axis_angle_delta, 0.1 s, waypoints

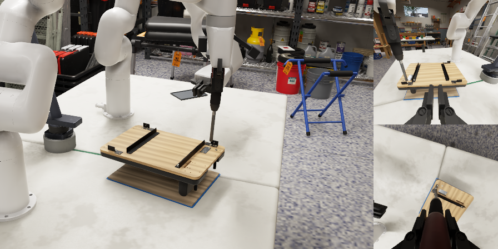R 502 2 293, 2 1 -100, 26 -97 -1, 33. L 420 172 202, -26 -95 -18, -97 26 0, 8. Camera 670 -1010 610, -22 89 -40, 96 26 5

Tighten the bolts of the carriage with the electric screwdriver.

right position: 0.0 0.0 0.0; rotation: 0.08 -0.01 -1.00 0.8; gripper: 0.0
left position: 0.0 0.0 0.0; rotation: 0.92 0.36 0.13 0.1; gripper: 0.9
